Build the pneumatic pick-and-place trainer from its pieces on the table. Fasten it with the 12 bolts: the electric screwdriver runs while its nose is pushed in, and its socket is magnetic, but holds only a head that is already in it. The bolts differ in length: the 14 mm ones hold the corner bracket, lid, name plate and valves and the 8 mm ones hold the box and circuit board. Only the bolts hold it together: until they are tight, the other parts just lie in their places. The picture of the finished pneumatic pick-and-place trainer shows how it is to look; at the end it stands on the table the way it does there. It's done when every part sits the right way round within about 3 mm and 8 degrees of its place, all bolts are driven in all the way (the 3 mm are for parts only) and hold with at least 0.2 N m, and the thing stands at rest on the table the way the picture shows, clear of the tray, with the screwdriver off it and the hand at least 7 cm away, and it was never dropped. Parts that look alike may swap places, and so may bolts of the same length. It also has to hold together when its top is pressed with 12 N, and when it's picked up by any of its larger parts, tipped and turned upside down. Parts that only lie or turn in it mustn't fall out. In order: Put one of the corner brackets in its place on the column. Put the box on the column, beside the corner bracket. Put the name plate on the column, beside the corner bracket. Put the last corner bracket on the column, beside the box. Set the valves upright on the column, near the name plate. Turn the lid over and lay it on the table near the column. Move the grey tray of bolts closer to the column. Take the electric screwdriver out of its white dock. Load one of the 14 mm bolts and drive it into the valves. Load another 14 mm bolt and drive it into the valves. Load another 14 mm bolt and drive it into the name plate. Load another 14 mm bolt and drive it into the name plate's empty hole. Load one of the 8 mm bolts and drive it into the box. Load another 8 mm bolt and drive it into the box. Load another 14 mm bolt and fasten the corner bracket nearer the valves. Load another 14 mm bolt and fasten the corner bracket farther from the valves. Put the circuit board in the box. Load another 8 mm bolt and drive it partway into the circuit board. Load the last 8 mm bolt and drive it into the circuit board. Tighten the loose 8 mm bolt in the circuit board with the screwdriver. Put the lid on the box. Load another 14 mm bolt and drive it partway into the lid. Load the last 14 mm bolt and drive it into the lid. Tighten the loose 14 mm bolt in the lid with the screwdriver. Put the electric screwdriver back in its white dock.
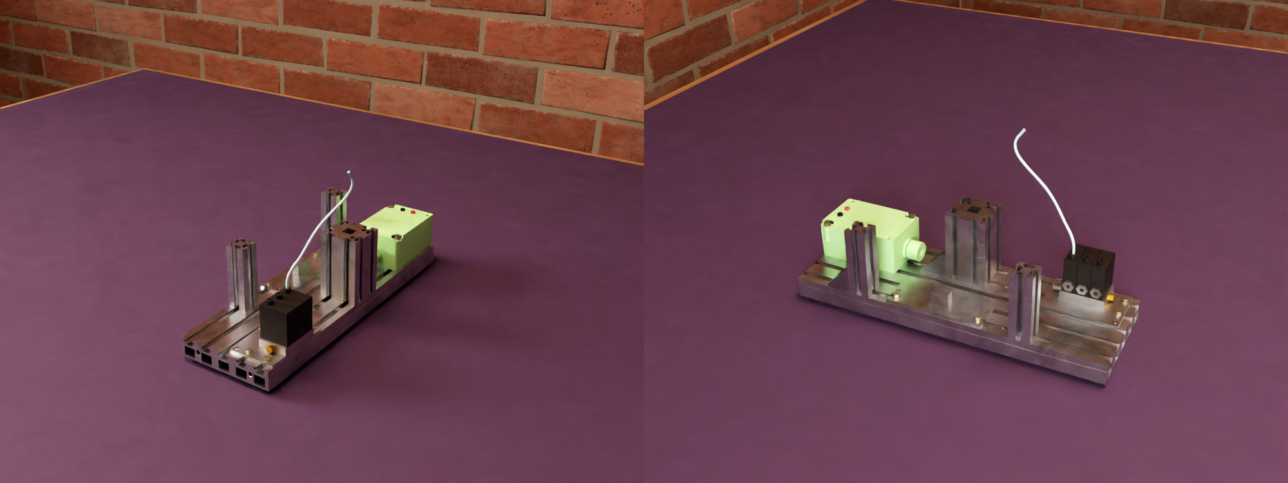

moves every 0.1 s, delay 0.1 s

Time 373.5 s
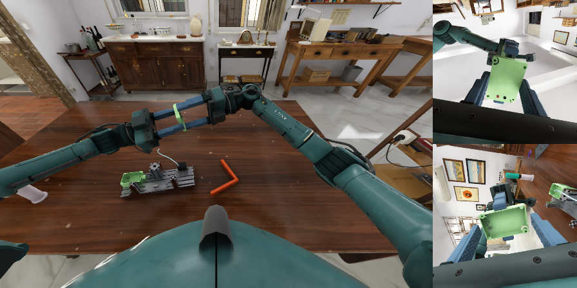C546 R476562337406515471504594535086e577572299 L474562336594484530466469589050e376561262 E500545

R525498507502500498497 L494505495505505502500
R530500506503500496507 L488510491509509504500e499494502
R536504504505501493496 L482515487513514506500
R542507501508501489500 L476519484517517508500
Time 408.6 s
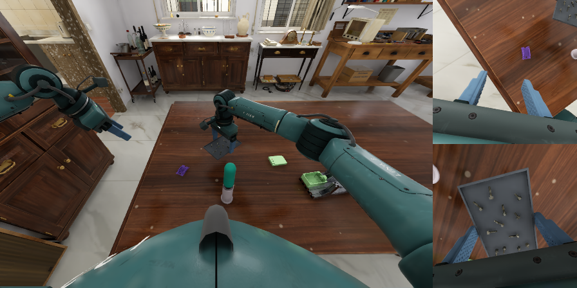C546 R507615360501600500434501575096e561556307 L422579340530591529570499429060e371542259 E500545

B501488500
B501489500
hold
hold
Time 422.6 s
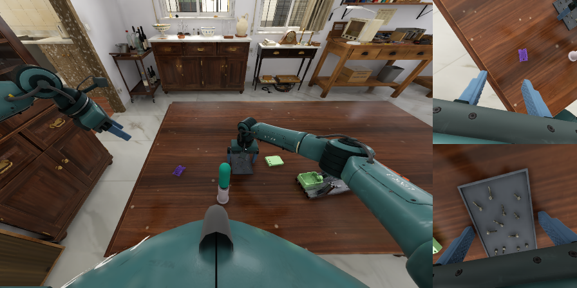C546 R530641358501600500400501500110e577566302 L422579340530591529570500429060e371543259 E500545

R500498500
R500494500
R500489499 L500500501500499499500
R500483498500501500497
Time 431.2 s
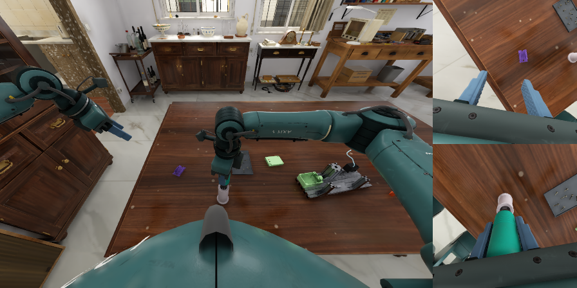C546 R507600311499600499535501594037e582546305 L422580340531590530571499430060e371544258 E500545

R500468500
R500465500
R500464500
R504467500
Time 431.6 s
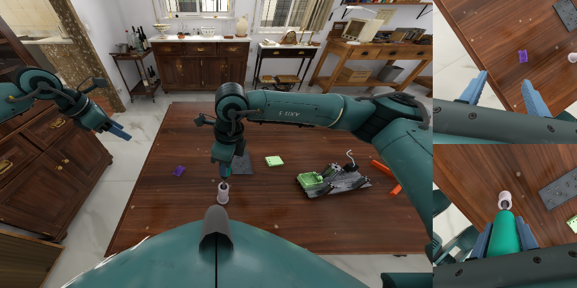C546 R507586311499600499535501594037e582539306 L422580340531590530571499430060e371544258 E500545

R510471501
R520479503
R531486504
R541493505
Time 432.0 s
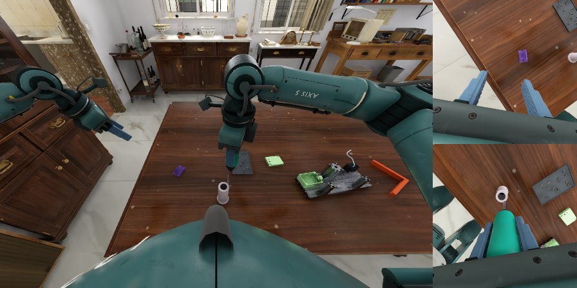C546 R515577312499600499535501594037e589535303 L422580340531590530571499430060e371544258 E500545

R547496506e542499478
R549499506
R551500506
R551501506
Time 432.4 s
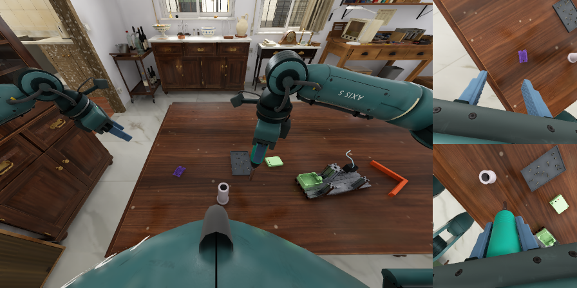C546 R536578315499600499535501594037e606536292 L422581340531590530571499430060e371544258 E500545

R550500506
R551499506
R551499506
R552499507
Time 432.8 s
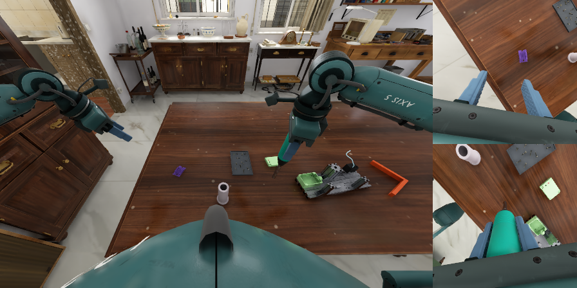C546 R557578317499600499535501594037e620538278 L422581340531590530571499430060e371544258 E500545

R550500506
R550500506
R550500506
R550500505
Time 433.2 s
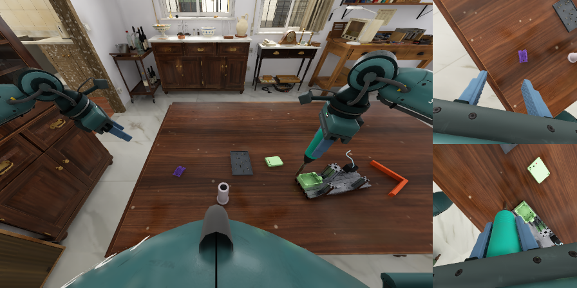C546 R576578319499600499535502594037e626538268 L422581340531590530571499430060e371544258 E500545

R551500505
R551499506
R551499506
R550500506
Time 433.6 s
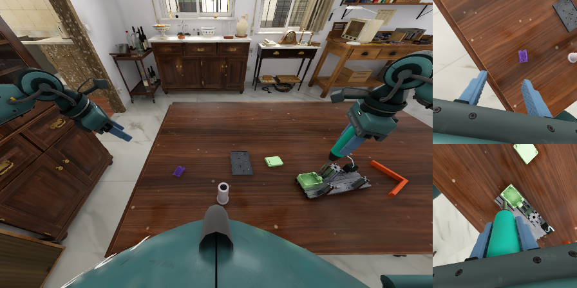C546 R600579322499600498535502594037e632538256 L422581340531590530571499430060e371544258 E500545

R550500506
R547499505
R542499505
R531499504
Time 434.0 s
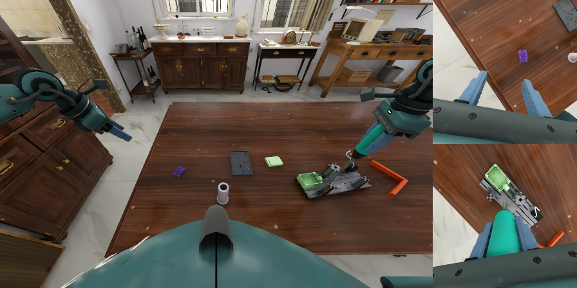C546 R620579324499600498535502594037e633538252 L422581340531590530571499430060e371544258 E500545

R521499502
R510499501
R504499500
hold
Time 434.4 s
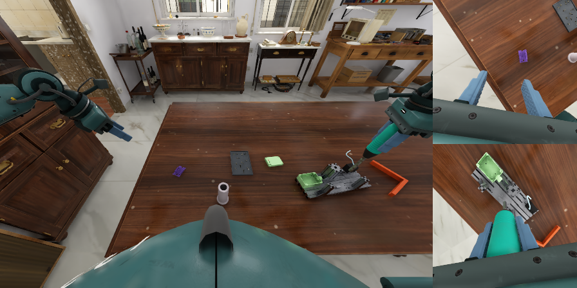C546 R626579325499600499535502594037e633538252 L422581340531590530571499430060e371544258 E500545

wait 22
B500499500
B500496500
B500491500
B500487500
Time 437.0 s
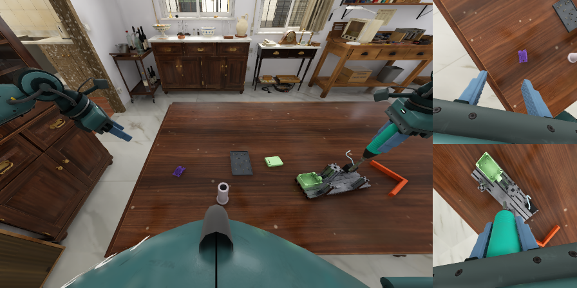C546 R626579325500600499535502594037e634538252 L422581340531590530571499430060e372544258 E500545

B500484500
B500481500
B500477500
B500474500
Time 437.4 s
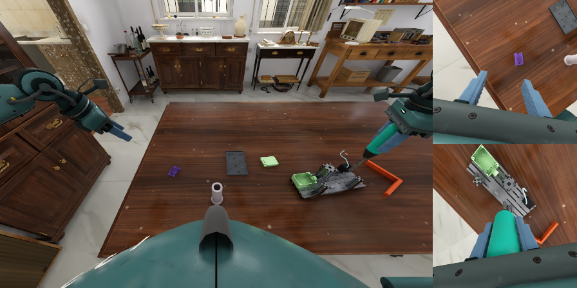C546 R626579325500600499535502594037e634538252 L422581340531590530571499430060e372544258 E500545

B500471500
B499468500
B499466500
B500465500
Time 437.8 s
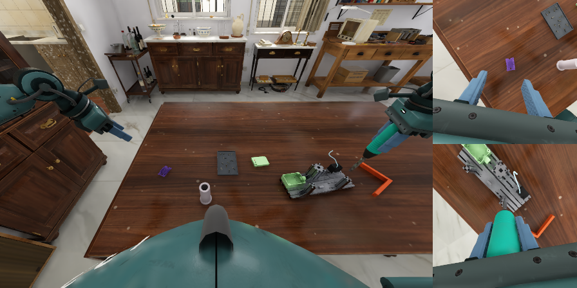C546 R626579325500600498535502594037e633538252 L422581340531590530571499430060e371544258 E500545

B500463500
B500462500
B500461500
B500460500
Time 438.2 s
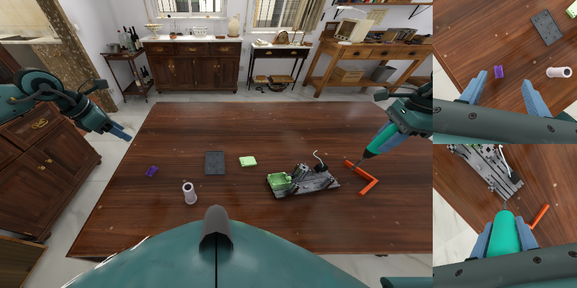C546 R626579325499600499535502594037e635538252 L422581340531590530571499430060e373544258 E500545

B499460500
B499459500
B500460499
B500462499
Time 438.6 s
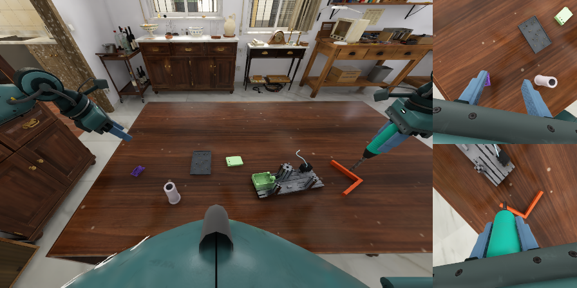C546 R626579325499600499535502594037e635538252 L422581340531590530571499430060e373544259 E500545

B500463500
B500465501
B500467500
B500470500
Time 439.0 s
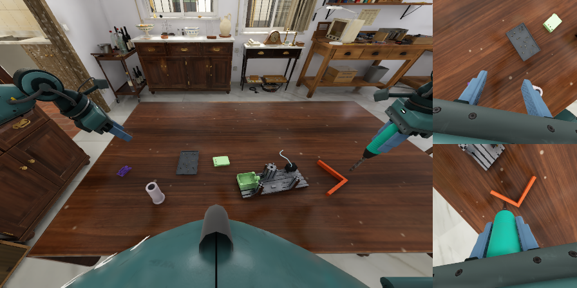C546 R626579325499600499535502594037e634538252 L422581340531590530571499430060e372544258 E500545

B500472500
B500474500
B499478500
B499482500
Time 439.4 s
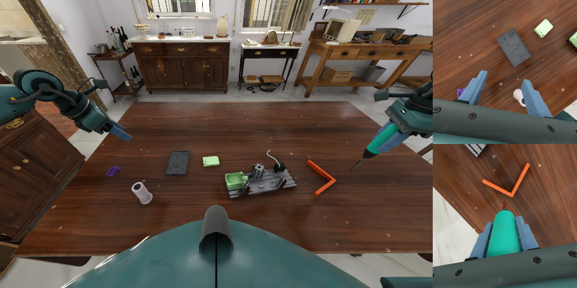C546 R625579325499600499535502594037e634538252 L422581340530590530571499430060e371544258 E500545

B500485500
B500489500
B500492500
hold
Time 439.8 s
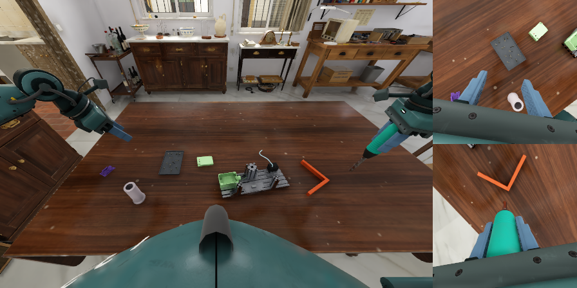C546 R625579325499600498535502594037e633538252 L422581340530590530571499430060e371544258 E500545

hold
hold
hold
hold
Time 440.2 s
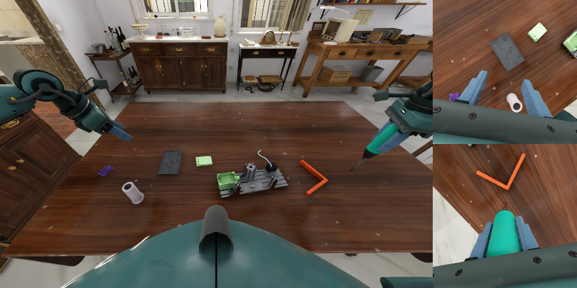C546 R626579325499600499535502594037e633538252 L422581340531590530571499430060e371544258 E500545

hold
hold
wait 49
L501501501500501500496
L502503502499503501500
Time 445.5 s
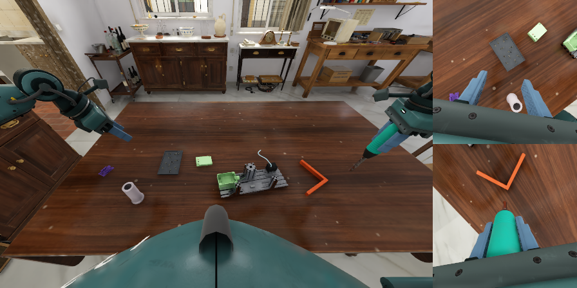C546 R626579325499600499535502594037e633538252 L422581340531590530571499429059e371544259 E500545

L505507505499506503487
L510512509498509506500
L514516512497513507484
L517520515496517509500
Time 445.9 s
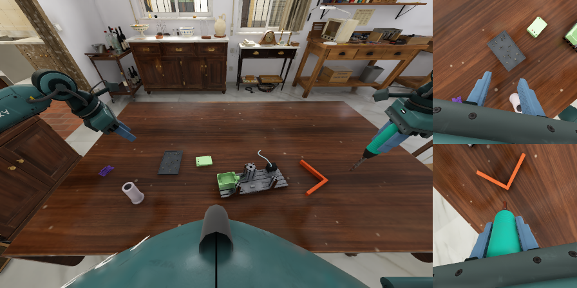C546 R626579325499600499535502594037e633538252 L426585344528593523561502421037e374546267 E500545

L518523517496519510480
L520524518496520511500
L520524519496520511487
L521525520496521512500
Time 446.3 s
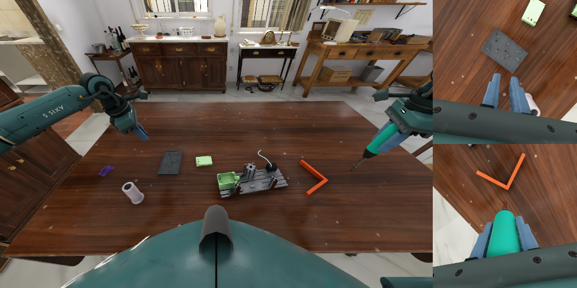C546 R626579325500600499535502594037e633538252 L434595351518598510535503406010e385550282 E500545

L520526521496522512500
L518524519496520511500
L515520516496517509500
L511513512498512506500
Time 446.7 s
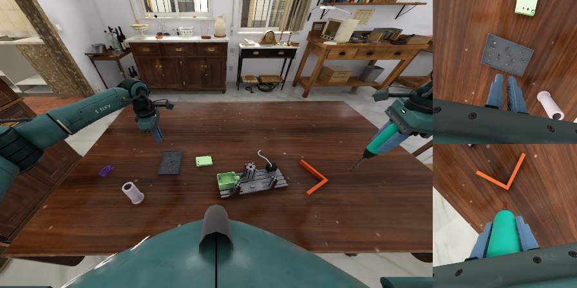C546 R626579325499600499535502594037e633538252 L442605359504600500506500400010e400551295 E500545

L506507507499507504503
L502503503500503502503
L501501500500501500503
L500500499500500500496
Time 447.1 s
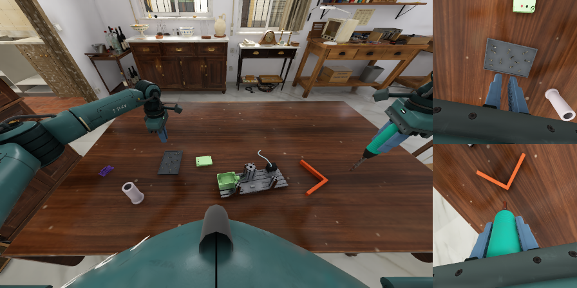C546 R625579325499600499535502594037e633538252 L444607361500600499500499400013e404552297 E500545

hold
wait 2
L499500500
hold
hold
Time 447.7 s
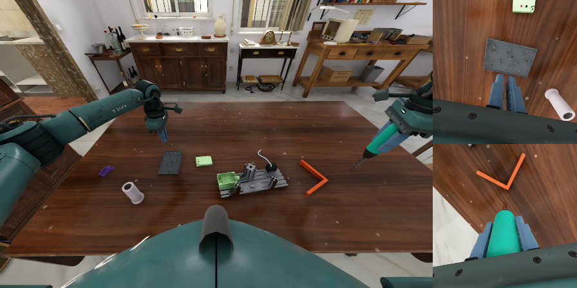C546 R626579325499600499535502594037e633538252 L444607361500600499500499400007e404552297 E500545

L500500500
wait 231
L500501500500498500500
L500503499500493500500
L499507496501486500500
L499512493501477500500
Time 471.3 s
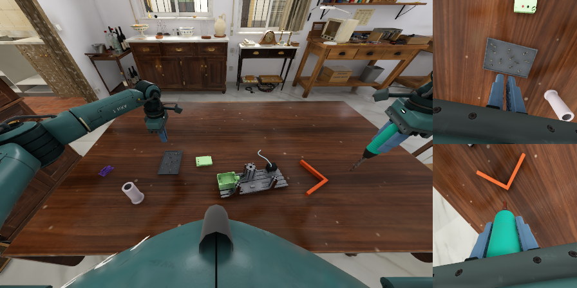C546 R626579325499600499535502594037e633538252 L444608361500600499507499400007e404552297 E500545

L499515491500468500500
L499518490500461499500
L498520490500458500500
L498522489500457500500
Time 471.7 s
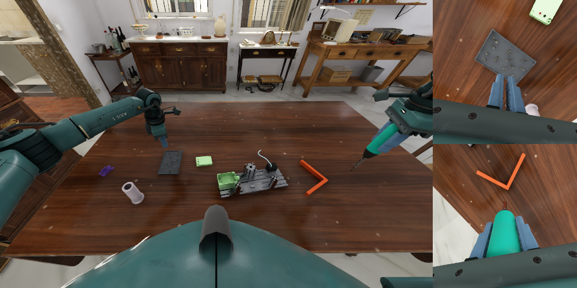C546 R625579325499600499535502594037e633538252 L443615357501600500552500415007e401557294 E500545

L499521489500457500500
L499520489500457500500
L499521489500458500500
L499522490501462500500
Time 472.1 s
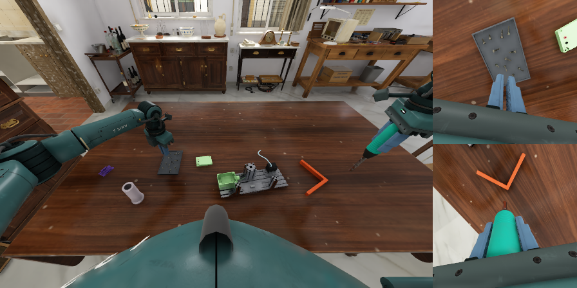C546 R626579325499600499535502594037e633538252 L443624352501600500592500461007e400562291 E500545

L499521492501471500500
L499519495500480500500
L500516497500488500500
L500512499
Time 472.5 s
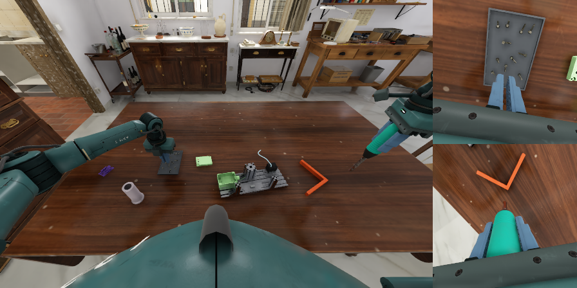C546 R626579325499600499535502594037e633538252 L443631350500600501600500496007e399565289 E500545

L500507500
hold
hold
hold
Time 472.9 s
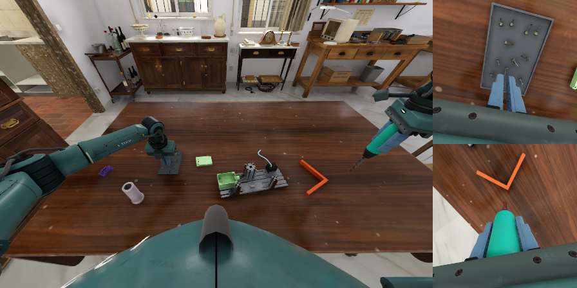C546 R626579325499600499535502594037e633538252 L443635349500600501600500501007e400567289 E500545

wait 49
L500502499
L500505499
L500510500
L499512500
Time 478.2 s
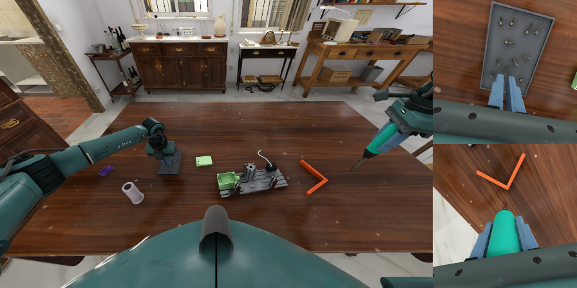C546 R626579325499600499535502594037e633538252 L443636349500600501600500501007e400567289 E500545

L499512500
L500510500
L501508500
L500505500
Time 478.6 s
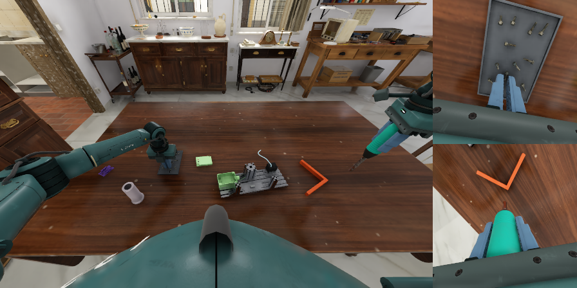C546 R626579325499600499535502594037e633538252 L443641349500600501600500501007e402570289 E500545

L500503500
L500502499500500500493
L500501499
hold
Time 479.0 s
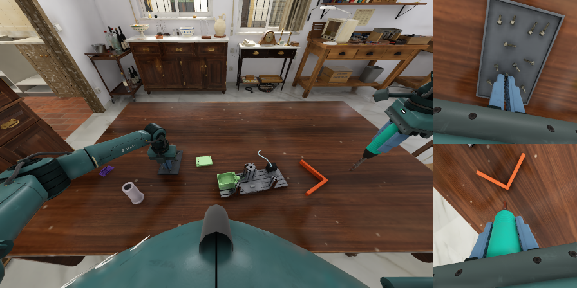C546 R625579325499600499535502594037e633538252 L443642349500600501600500501002e402570289 E500545

hold
R499498500
R494499502500501500500 L499498500
R488499504500502500500 L500495500
R477499508500503500500 L506489502502502498500
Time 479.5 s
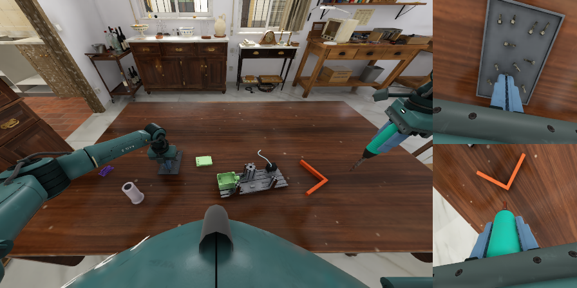C546 R625579325499600499535502594037e633539252 L442642349500600501600500501002e401570289 E500545

R468498512500505500500 L513486504506505495500
R459499515500506500500 L525485508512511491500
R455499516500507500500 L536488511517516487500
R452499516500507500500 L548490513522520483500
